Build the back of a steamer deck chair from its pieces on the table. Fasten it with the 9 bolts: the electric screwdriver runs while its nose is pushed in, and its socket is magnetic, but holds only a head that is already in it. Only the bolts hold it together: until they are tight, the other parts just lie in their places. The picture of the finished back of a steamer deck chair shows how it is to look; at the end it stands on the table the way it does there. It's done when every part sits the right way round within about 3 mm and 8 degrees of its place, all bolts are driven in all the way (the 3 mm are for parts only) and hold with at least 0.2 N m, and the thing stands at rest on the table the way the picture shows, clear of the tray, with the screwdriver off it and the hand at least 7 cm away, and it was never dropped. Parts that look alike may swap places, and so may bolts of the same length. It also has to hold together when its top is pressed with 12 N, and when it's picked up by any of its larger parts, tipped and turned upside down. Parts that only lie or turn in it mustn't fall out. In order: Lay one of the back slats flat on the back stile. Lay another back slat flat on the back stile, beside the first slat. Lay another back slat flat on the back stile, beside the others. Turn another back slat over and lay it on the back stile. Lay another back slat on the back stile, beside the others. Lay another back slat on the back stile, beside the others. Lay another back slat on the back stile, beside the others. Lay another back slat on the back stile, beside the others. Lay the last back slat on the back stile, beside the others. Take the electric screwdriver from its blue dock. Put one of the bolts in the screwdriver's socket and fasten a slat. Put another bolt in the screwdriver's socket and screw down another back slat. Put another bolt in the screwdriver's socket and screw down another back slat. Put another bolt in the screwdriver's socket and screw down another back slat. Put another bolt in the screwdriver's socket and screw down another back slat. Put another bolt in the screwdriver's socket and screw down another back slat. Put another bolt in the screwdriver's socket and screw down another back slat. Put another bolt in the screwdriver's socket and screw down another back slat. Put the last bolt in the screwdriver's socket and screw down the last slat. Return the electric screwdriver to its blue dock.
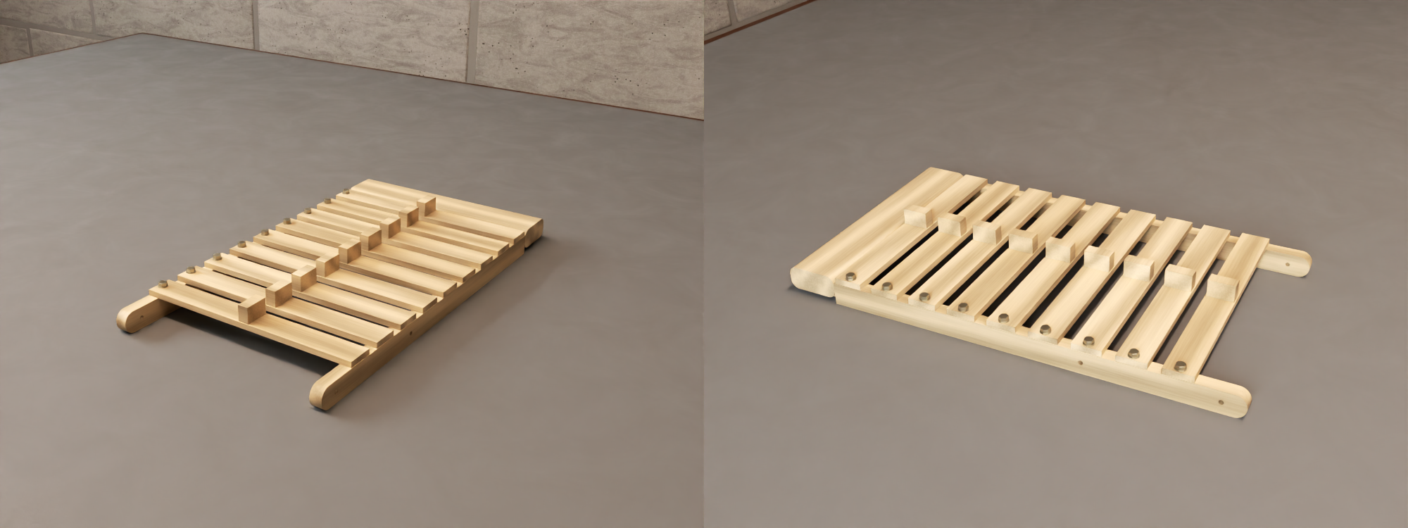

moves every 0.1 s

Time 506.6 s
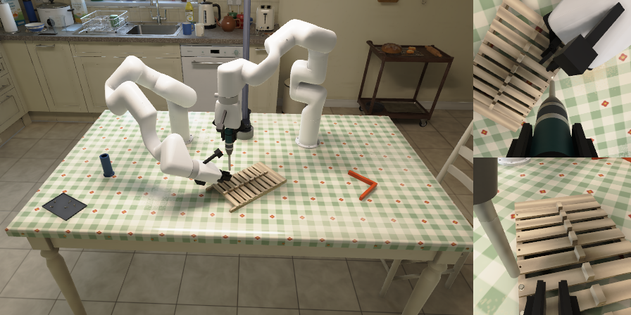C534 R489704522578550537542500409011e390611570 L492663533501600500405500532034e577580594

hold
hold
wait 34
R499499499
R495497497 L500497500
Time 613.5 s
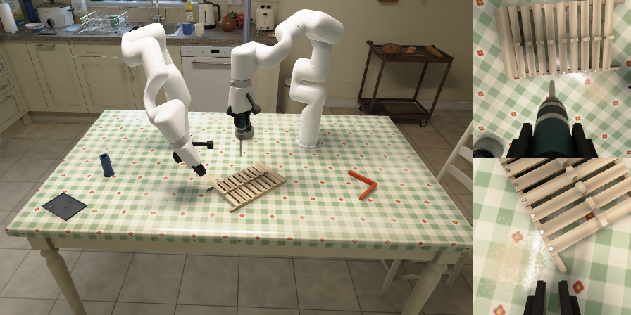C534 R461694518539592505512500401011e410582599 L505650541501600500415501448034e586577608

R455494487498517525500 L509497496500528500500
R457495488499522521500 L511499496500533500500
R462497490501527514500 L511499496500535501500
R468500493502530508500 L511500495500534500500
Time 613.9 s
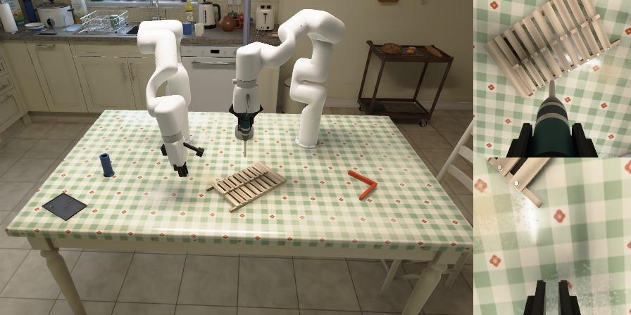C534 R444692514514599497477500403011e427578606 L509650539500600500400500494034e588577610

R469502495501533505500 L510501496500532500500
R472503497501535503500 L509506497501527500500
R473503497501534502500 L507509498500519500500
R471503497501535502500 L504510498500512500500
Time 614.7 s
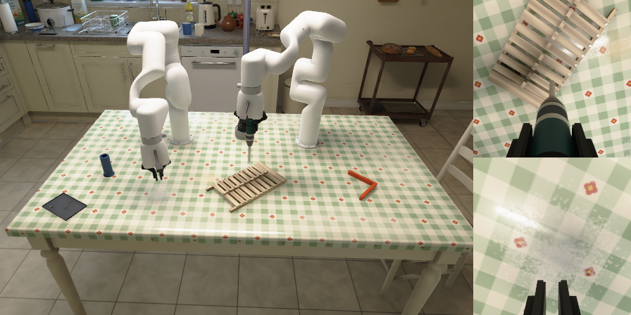C534 R419695511502600494405500470011e422578605 L513655538500600500405500532034e589577611

R473502496502534501500
R473502496502534501500
R472501496502534500500
R472501496502535500500
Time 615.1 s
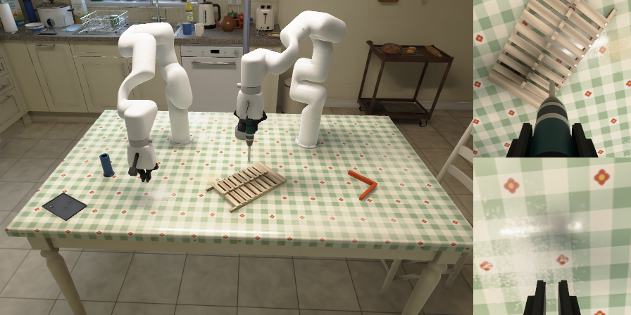C534 R407695510499600497402500521011e416580602 L513655538500600500405500532034e589577611

R474502496502534500500
R475503495502534499500e483506493
R473502496502534499500
R471501495502535499500
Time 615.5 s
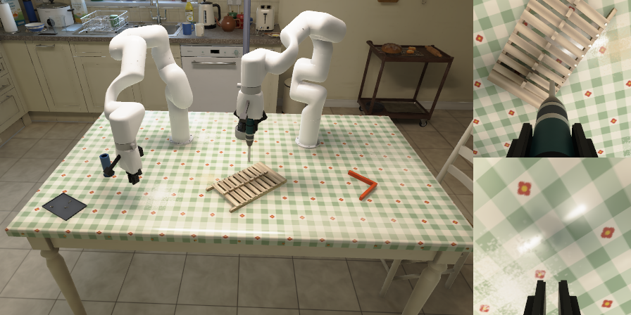C534 R396696508500600501425500566011e409582599 L513655538500600500405500532034e589577611

R474501494502534498500
R473502494501535498500
R473502494501535498500
R474502493501534498500
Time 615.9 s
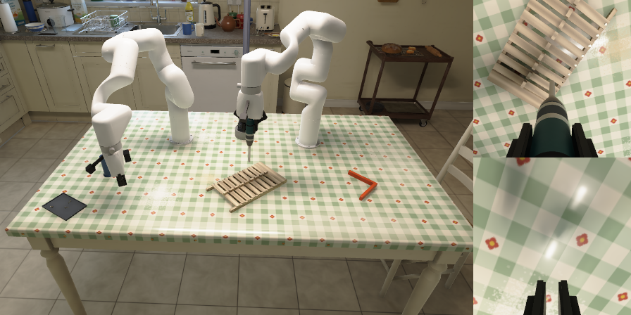C534 R384697506504600502468500595011e405585596 L513655538500600500405500532034e589577611

R473503495501534498500
R474503494500534498500e488507495
R474502493500535498500
R472502495500535498500
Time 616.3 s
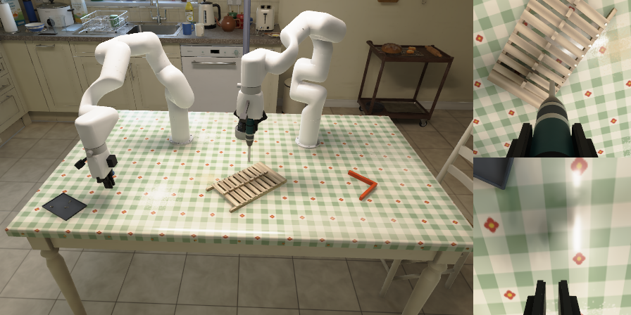C534 R372698504508600499519499598011e400588593 L513655538500600500405500532034e589577611

R474502495499533498500
R472502495499534499500
R472503495499534498500
R474501494498534498500
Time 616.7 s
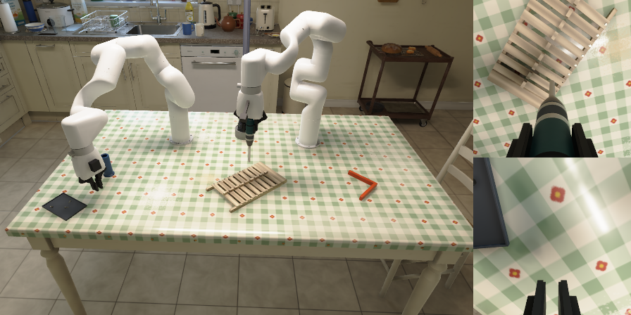C534 R361699502509599494565499576011e397590591 L513655538500600500405500532034e589577611

R471501495498535499500e493505498
R472501494498534499500
R472502494498535499500
R472502492497535500504
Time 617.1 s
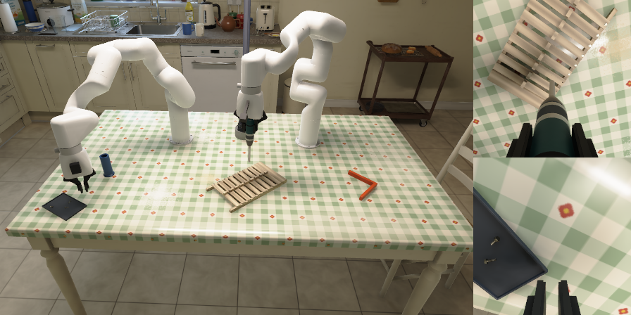C534 R348700499505599487594500533011e394592589 L513655538500600500405500532034e589577611

R474503493498534500500
R473503494498534500500
R473502493497534500500
R476504493497532501500
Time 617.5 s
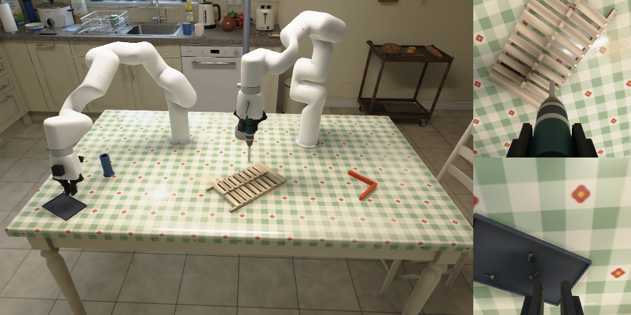C534 R337701497498598483599499483015e394595585 L513655538500600500405500532034e589577611

R478507495496528502500e498506493
R484510497494521502500
R489515500492514503500
R496515500492507504503
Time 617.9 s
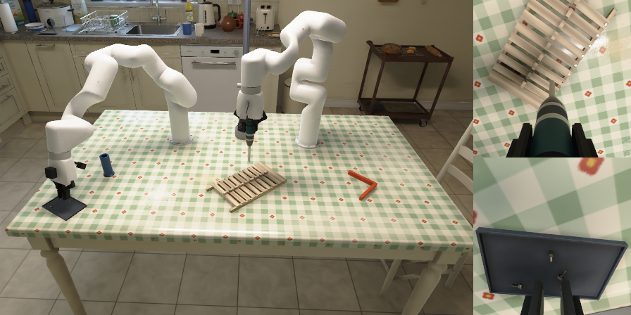C534 R331706496489596476590500457015e393597582 L513655538500600500405500532034e589577611

R500511501494502503503e503500497
R499506501496500502503
R501503500498500501503
R500501500500500501495
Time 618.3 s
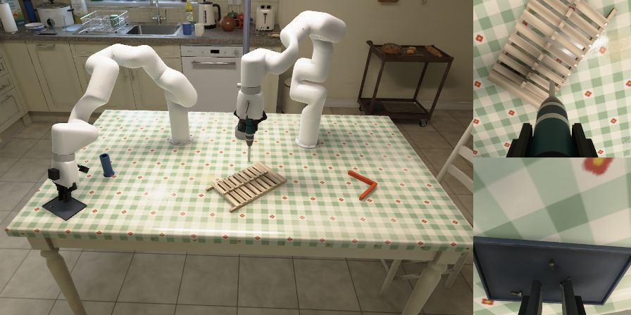C534 R331709496486595471590500456016e393597582 L513655538500600500405500532034e589577611

hold
R500499500
hold
hold
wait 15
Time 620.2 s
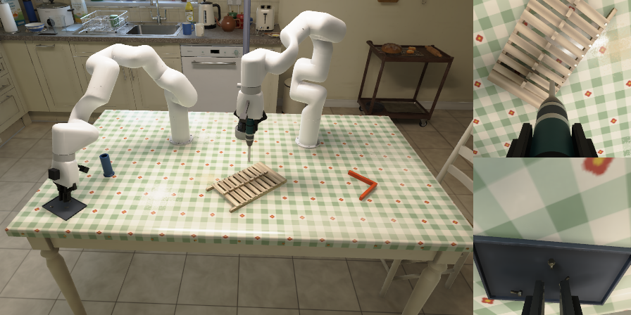C534 R331708496486595472590500456014e393597582 L513655538500600500405500532034e589577611

R500501500499500500496
R500503500
R500505501
R500506501
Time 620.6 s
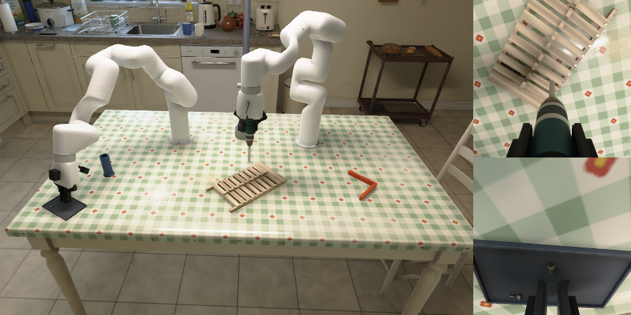C534 R331710496486595471590500456009e393598582 L513655538500600500405500532034e589577611

R500506501
R500506501
R500505500
R500504500
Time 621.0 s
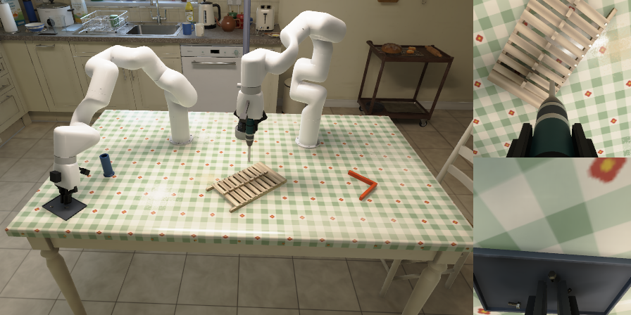C534 R331712496486595471590500456009e392599581 L513655538500600500405500532034e589577611

R500503500
R500502500
hold
R500501500
R500501500
R500502500
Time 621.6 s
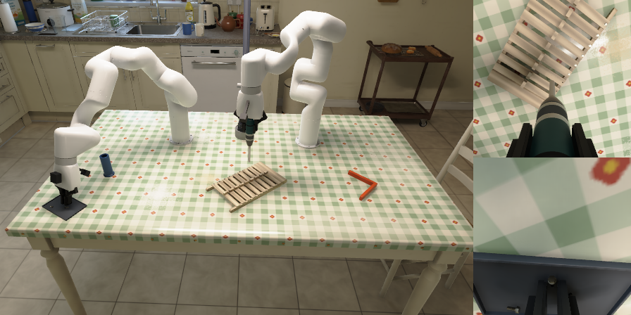C534 R331713496486595471590500456009e392599580 L513655538500600500405500532034e589577611

R500502500
R500500500
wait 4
R500500500500500500495
R500500500500500500495
R500500500500500500495
R500500500500500500495
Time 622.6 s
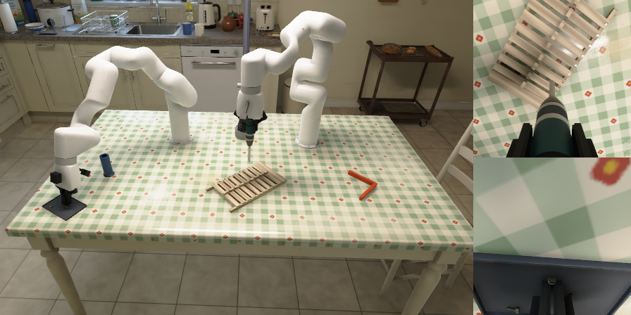C534 R331713496486595471590500456002e392599580 L513655538500600500405500532034e589577611

hold
hold
hold
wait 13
R500498500
